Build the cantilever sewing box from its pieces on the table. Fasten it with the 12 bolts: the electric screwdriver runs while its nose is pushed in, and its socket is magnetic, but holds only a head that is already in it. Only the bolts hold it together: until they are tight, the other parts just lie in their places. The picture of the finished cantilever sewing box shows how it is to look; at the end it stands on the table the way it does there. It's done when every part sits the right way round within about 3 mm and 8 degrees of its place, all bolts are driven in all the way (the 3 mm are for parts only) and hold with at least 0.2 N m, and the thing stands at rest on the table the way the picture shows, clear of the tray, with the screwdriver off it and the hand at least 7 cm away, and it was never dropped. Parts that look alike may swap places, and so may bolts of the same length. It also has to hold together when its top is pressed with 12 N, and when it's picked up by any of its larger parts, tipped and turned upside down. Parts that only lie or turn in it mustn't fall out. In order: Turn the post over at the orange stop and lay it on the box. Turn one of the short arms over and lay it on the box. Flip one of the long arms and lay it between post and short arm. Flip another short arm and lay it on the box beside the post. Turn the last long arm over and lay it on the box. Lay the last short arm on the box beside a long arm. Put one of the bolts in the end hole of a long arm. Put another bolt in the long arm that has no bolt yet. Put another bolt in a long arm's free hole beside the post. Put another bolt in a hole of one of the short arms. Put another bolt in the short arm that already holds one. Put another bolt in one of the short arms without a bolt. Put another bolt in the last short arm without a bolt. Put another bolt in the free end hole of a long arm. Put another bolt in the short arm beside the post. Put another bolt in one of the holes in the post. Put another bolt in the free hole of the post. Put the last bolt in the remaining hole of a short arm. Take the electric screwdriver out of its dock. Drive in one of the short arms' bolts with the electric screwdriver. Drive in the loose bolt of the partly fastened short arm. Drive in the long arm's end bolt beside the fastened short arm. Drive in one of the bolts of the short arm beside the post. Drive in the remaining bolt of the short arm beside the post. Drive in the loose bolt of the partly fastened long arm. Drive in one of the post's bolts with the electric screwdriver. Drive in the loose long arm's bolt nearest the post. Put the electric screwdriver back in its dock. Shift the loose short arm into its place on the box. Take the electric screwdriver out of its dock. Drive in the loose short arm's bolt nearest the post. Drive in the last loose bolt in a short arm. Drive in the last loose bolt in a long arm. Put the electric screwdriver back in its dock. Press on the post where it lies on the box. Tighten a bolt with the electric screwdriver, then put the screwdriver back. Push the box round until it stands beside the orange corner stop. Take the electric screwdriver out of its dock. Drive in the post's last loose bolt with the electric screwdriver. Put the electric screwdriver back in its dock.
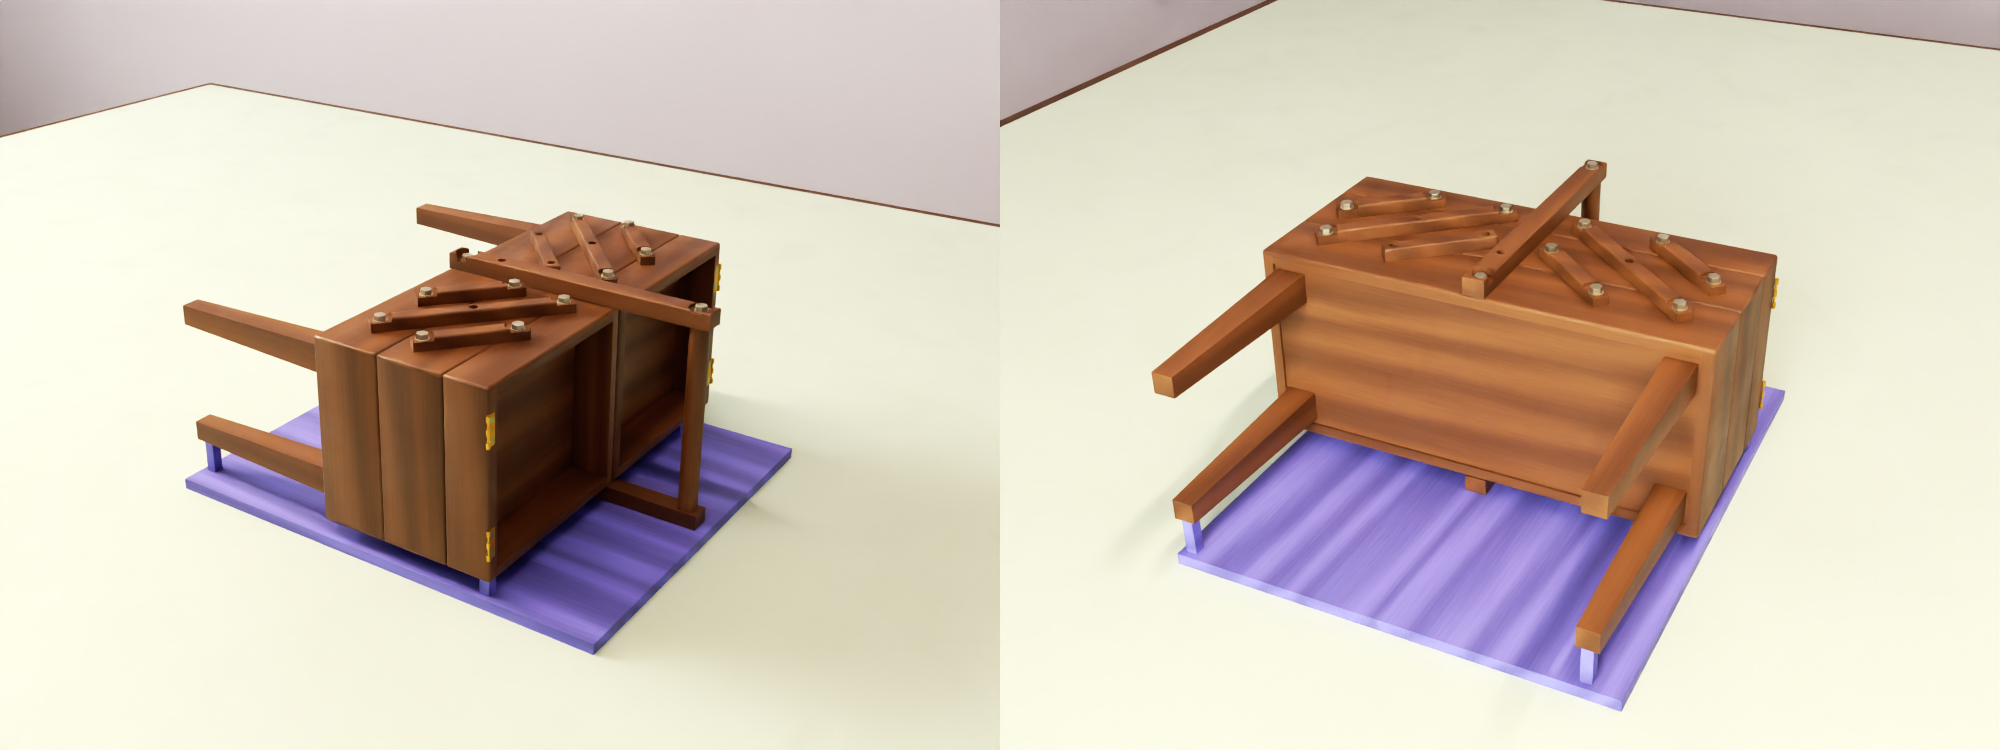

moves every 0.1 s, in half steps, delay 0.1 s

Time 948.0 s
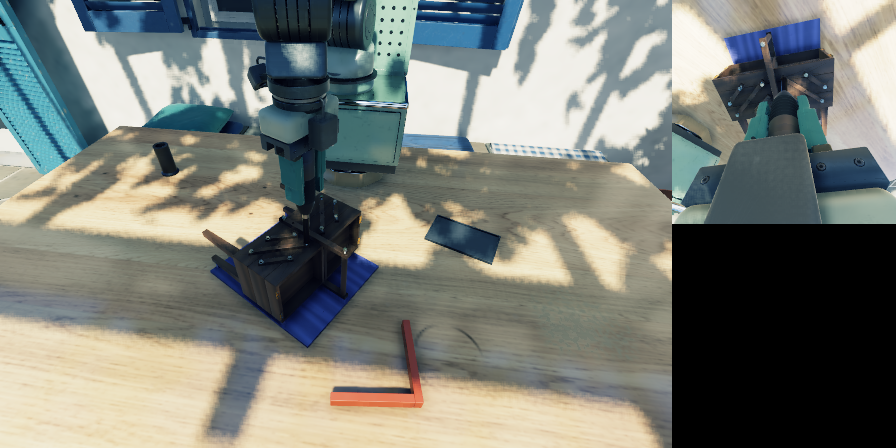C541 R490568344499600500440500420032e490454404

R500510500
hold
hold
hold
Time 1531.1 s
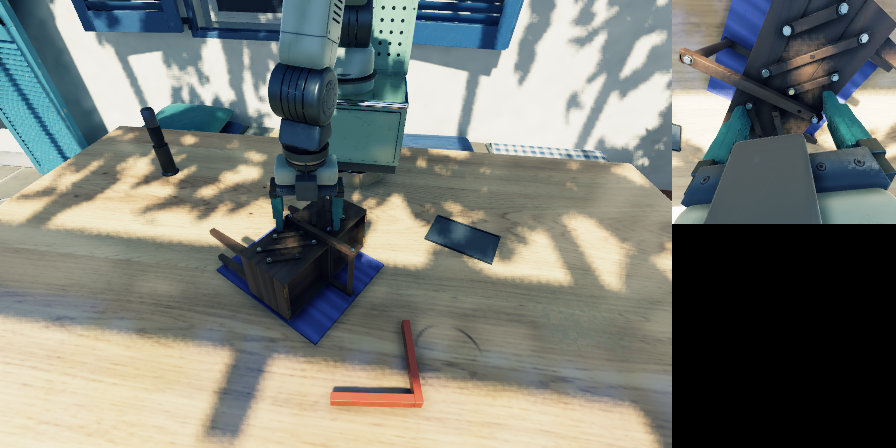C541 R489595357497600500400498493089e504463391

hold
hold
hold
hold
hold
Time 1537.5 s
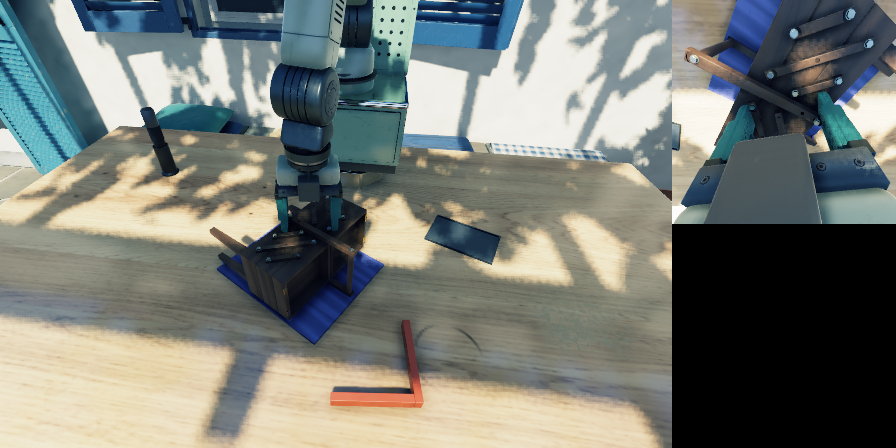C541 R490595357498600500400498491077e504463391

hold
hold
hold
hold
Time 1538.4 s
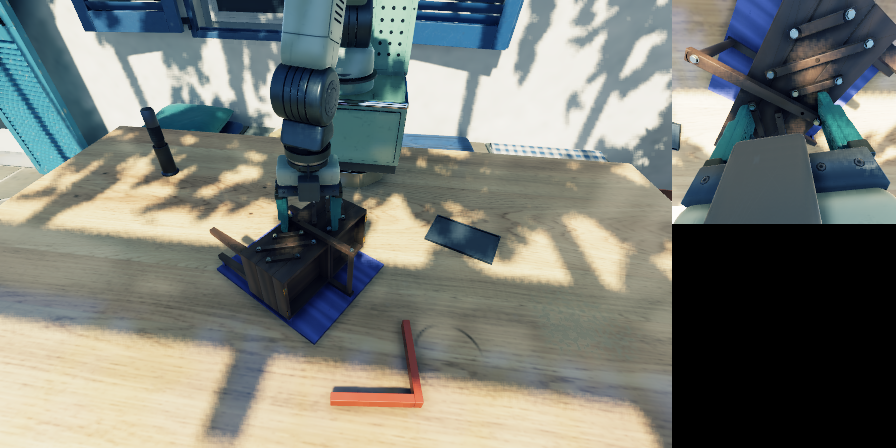C541 R490595357498600500400498491077e503463391

hold
hold
hold
hold
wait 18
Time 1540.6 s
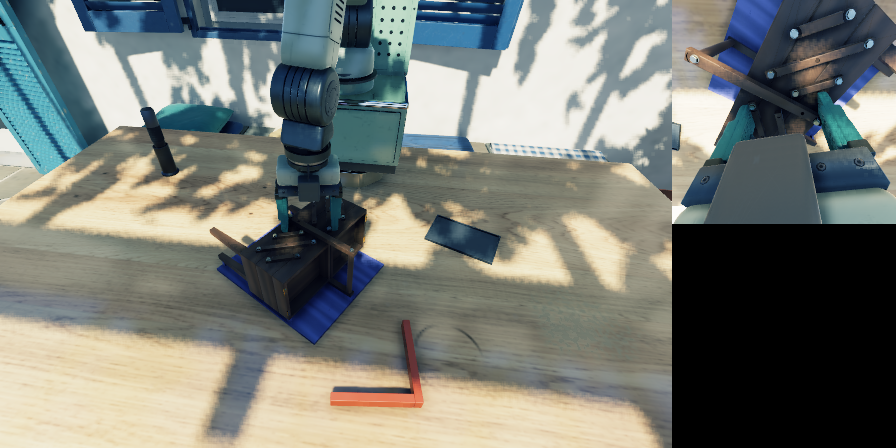C541 R490595357498600500400498491077e504463391

hold
hold
hold
hold
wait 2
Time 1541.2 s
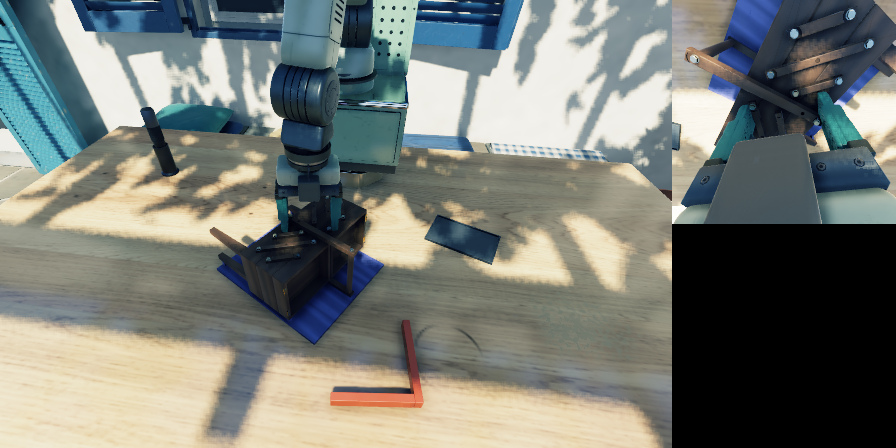C541 R490595357498600500400498491077e504463391

hold
hold
hold
hold
hold
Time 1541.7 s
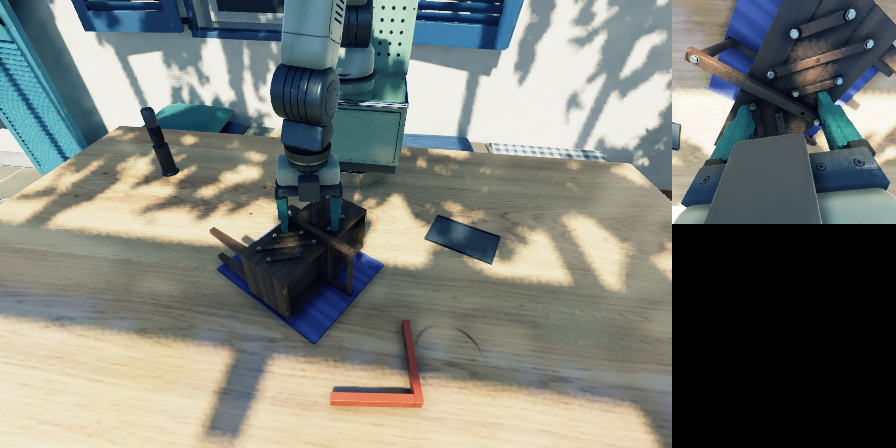C541 R490595357498600500400498491077e504463391

hold
hold
hold
hold
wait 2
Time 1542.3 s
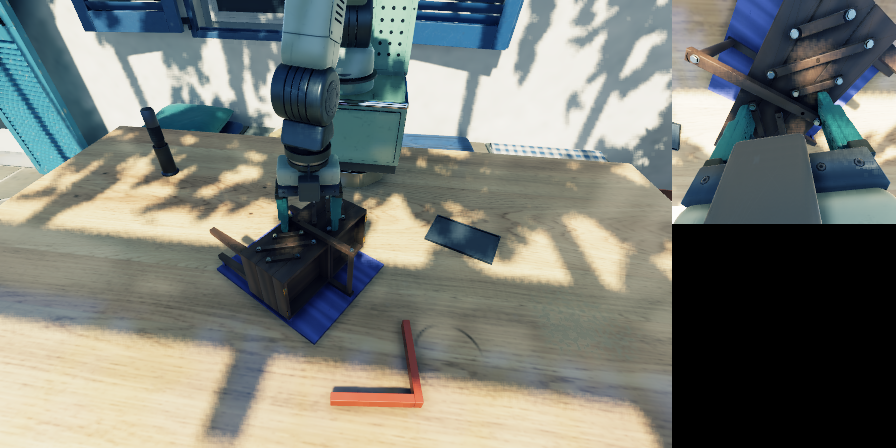C541 R490595357498600500400498491077e504463391

hold
hold
hold
hold
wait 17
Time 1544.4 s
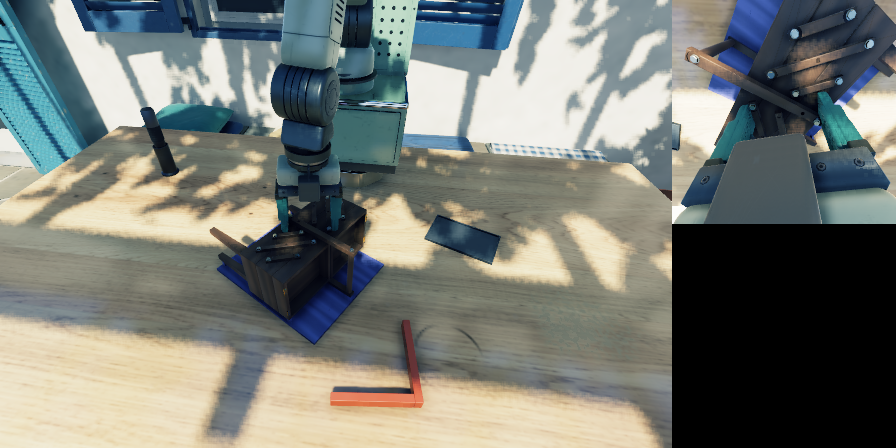C541 R490595357498600500400498491077e504463391

hold
hold
hold
hold
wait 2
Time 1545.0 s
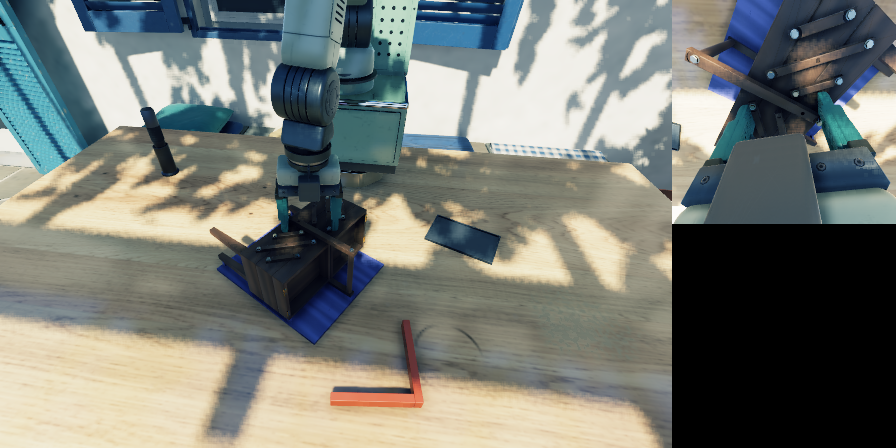C541 R490595357498600500400498491077e504463391

hold
hold
hold
hold
hold
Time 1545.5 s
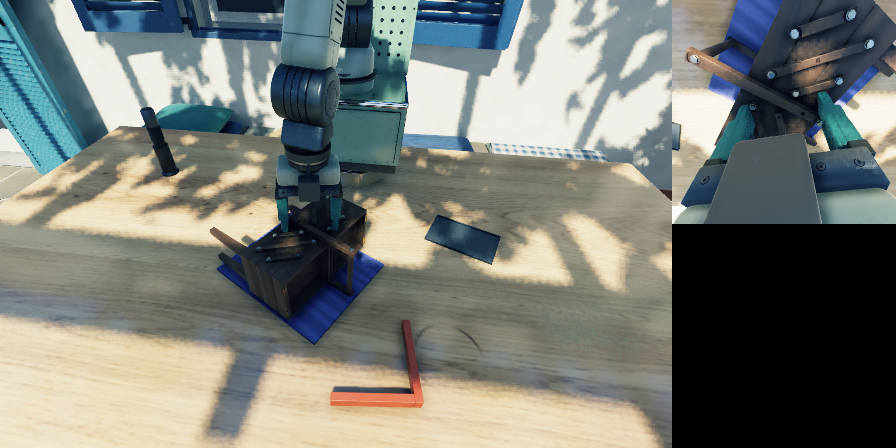C541 R490595357498600500400498491077e504463391

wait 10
R492518506500506507490
R493520504
R494520506501508509500
R494522506500510510500
R496522508500512510500
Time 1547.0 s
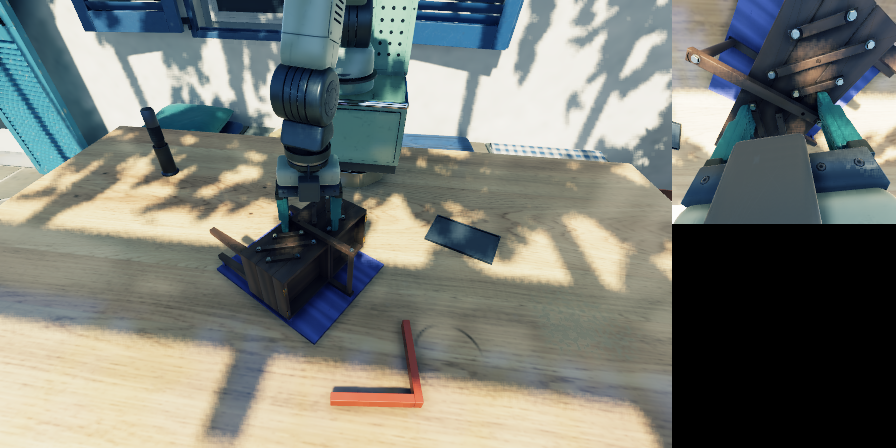C541 R490595357498600500400498490077e503463391

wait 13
R496522508501514509500
hold
R496522508501516509500
R497524509
R497524509501518509500
hold
hold
hold
hold
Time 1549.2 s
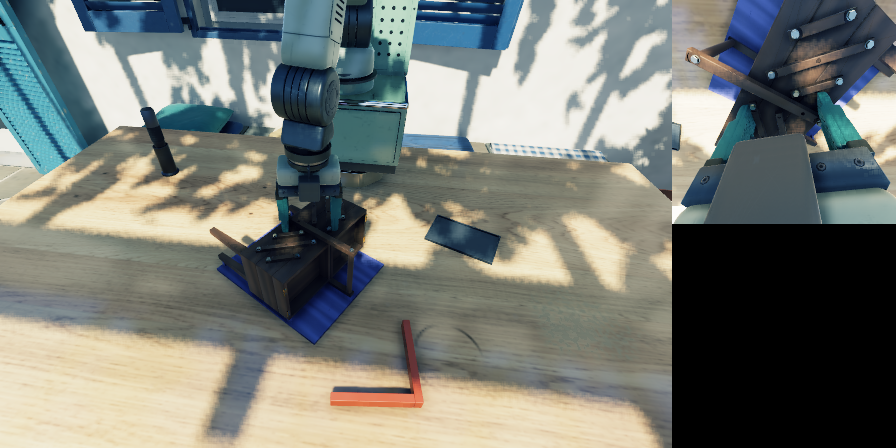C541 R490595357498600500400498491077e504463391

hold
hold
hold
hold
hold
hold
hold
hold
hold
hold
R498524511501518509500
R498522511501520509500
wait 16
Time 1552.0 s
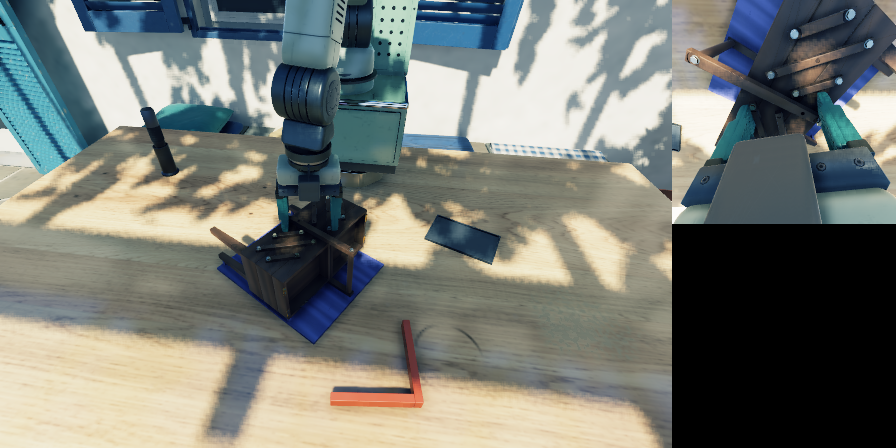C541 R490595357498600499400497492077e504463391

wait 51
R500524510
R500524510501518509500
R498524511501520509500
hold
hold
hold
hold
R498526511501520509500
hold
hold
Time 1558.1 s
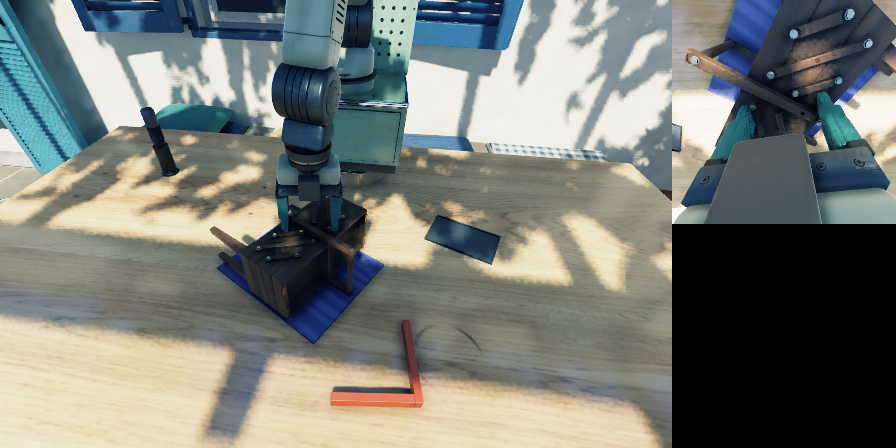C541 R490595357497600499400497493077e504463391

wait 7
R498526511501520512500
R497524509502522513500
R497524509501524516500
R496524508500522517500
R497524502500520517500
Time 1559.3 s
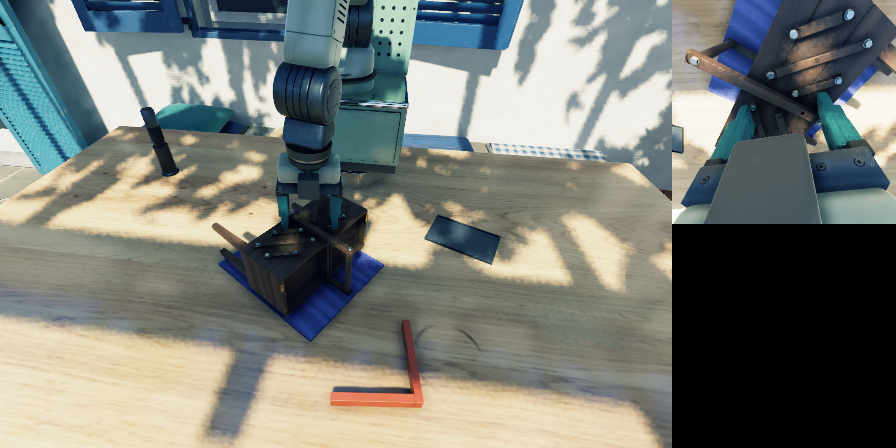C541 R490595358496600500400496496077e505463392

R495526503500520517500
hold
hold
hold
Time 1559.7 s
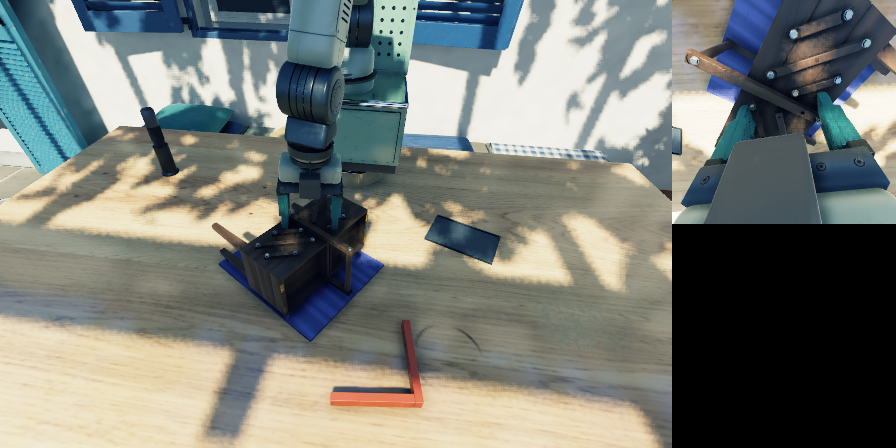C541 R490595358495600499400495496077e506463392

hold
R497526502
hold
hold
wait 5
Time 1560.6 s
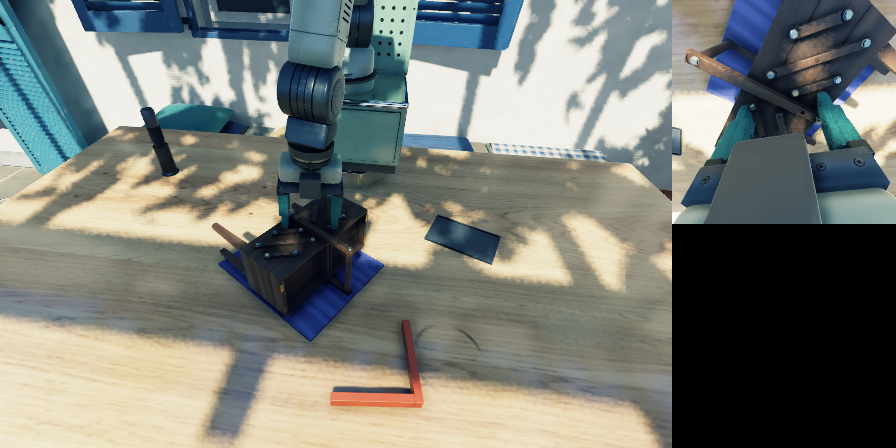C541 R490595358495600500400495496076e507463392

hold
hold
hold
hold
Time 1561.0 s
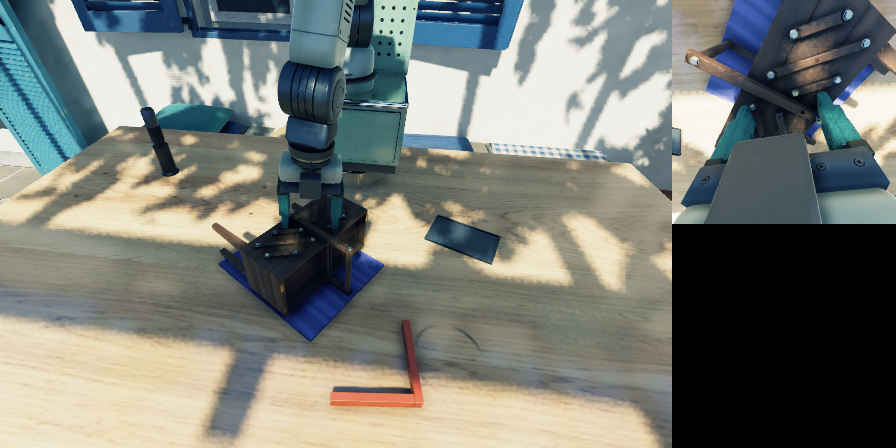C541 R490595358494600500400494496076e507463392

hold
hold
hold
hold
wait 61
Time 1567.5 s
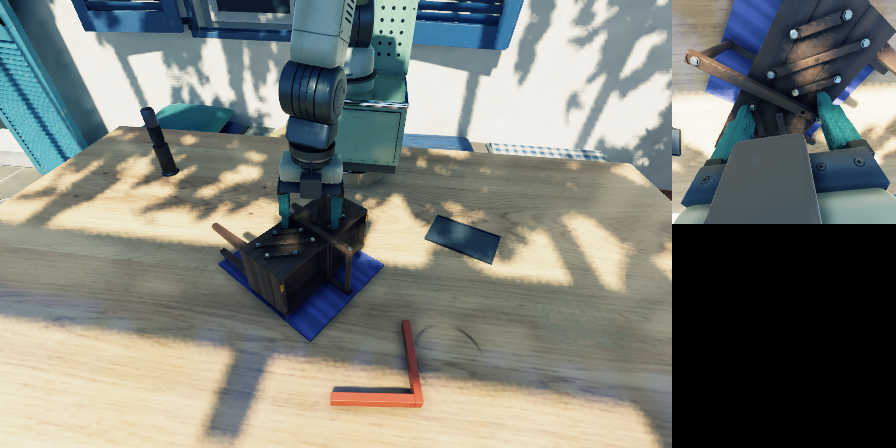C541 R490595358494600500400494496076e508463392

hold
R497526502500518510500
R497526502498516508500
R497524502500516507500
R497522502499514506500
R497520502501512504500
R498518501499510503500
R498518501498508501500
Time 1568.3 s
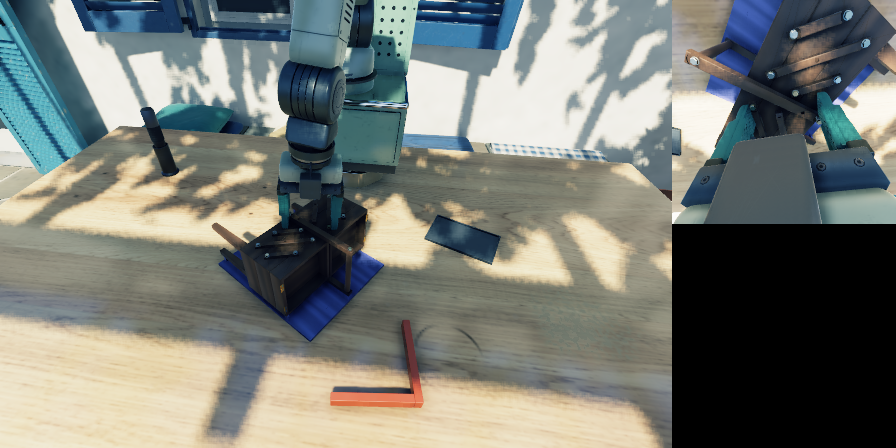C541 R490595358494600500400494496076e507463392

R498516501498508501500
R498514501500506500500
R498512501500504500500
R500510500500504500500
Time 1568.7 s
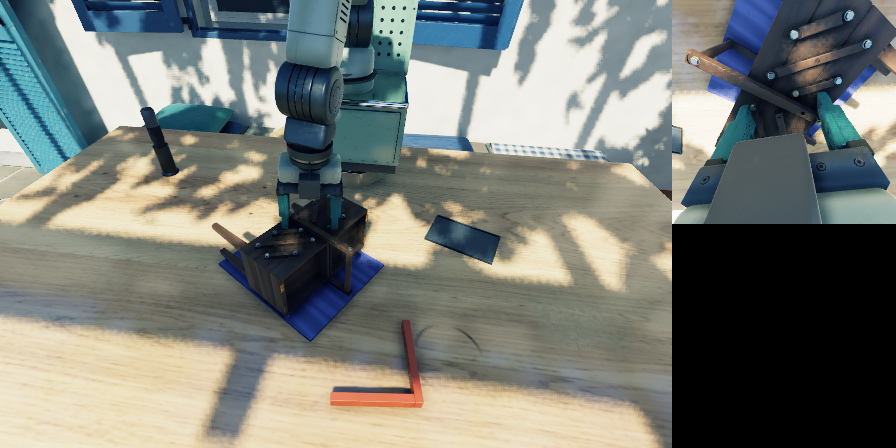C541 R490595358496600500400496496076e506463392

R500508500499502498500
hold
R499506503501502497500
R499504503
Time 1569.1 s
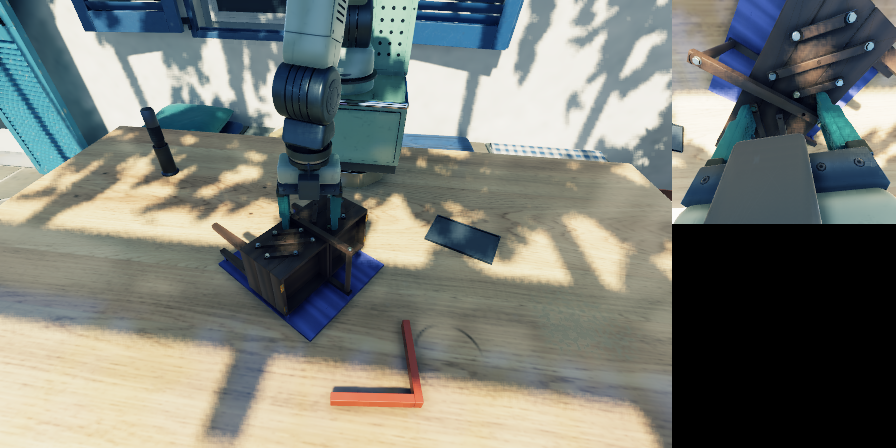C541 R490595358497600500400497495075e504463392

hold
R499502503
R499500503
hold
R498500504500502500504
hold
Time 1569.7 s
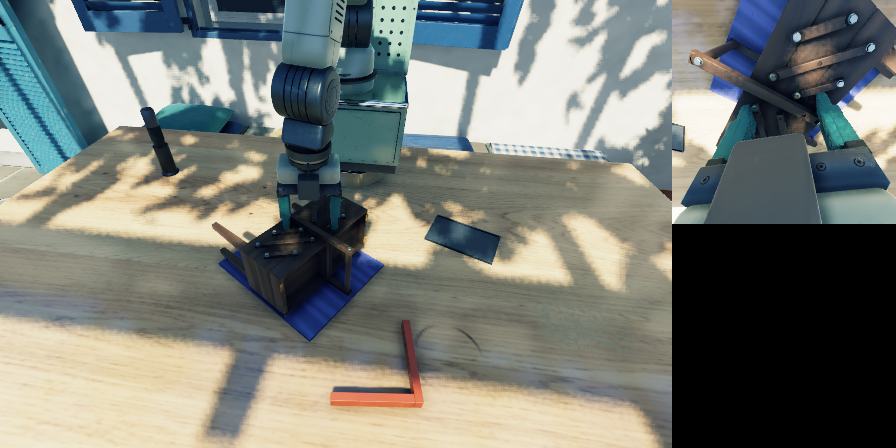C541 R490595358498600500400498495074e504463392

hold
hold
hold
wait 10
R498500501503502501509
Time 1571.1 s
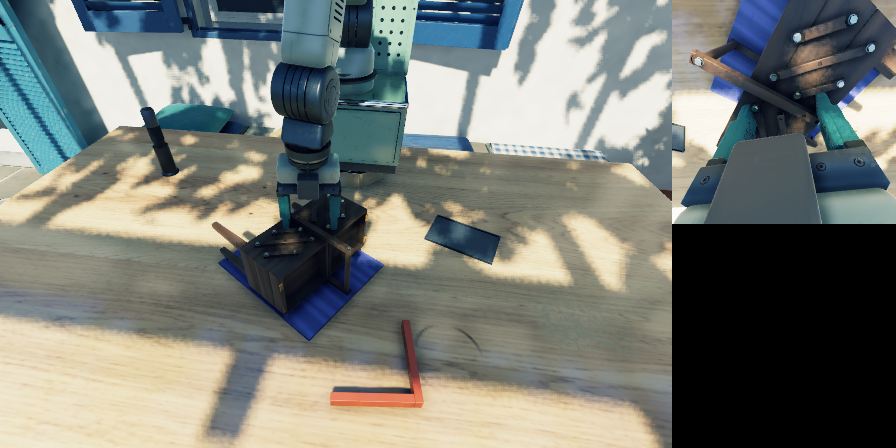C541 R490595358498600499400498495073e503463392

hold
R498500501500502500514
R498500501500502500504
R498500501500500500496
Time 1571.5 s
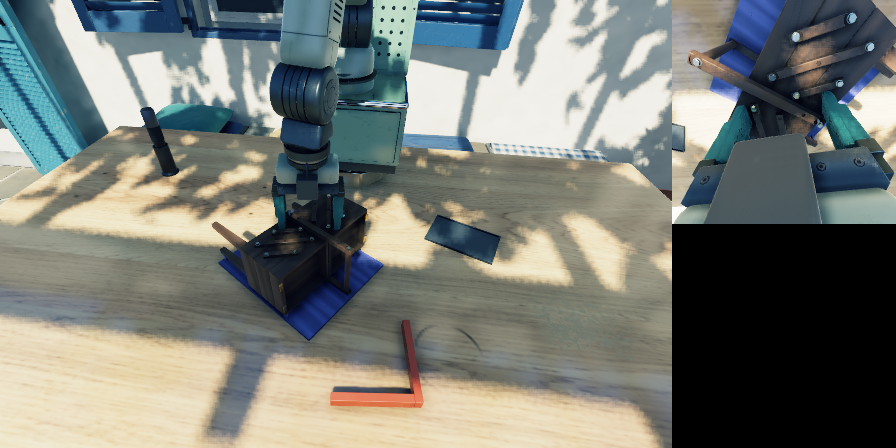C541 R490595358498600500400498496087e503463392

hold
R498500501500500500510
R499498498
hold
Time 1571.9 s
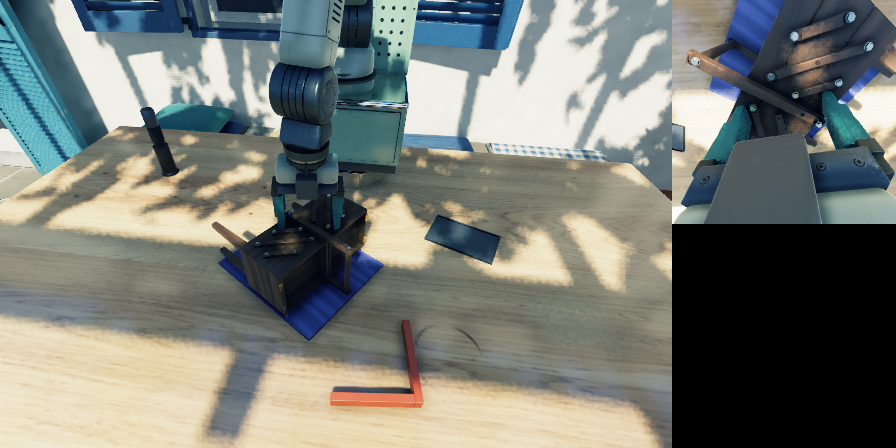C541 R490595358498600500400498496087e503463392

R500496500
R500494500
R500490500
R500486500
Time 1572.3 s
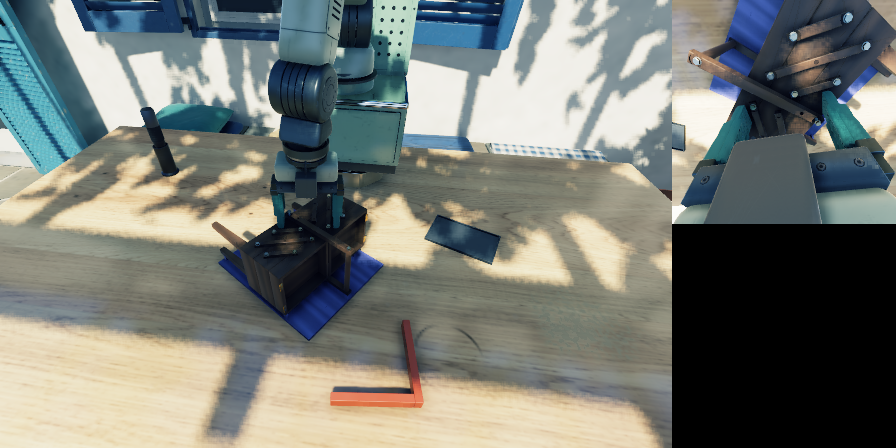C541 R490594358498600500400498496087e503463392

R500484500
R500484500
R500484500
R500486500
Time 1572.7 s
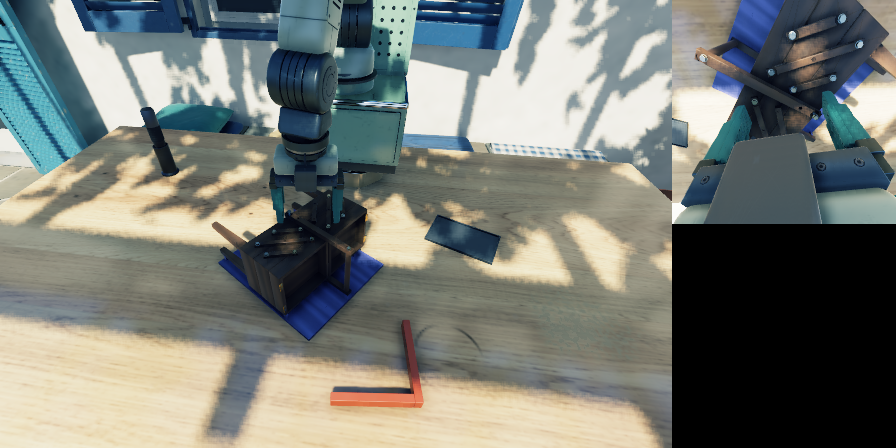C541 R490591358498600500400498496087e504461394

R500490500
R500494500
hold
hold
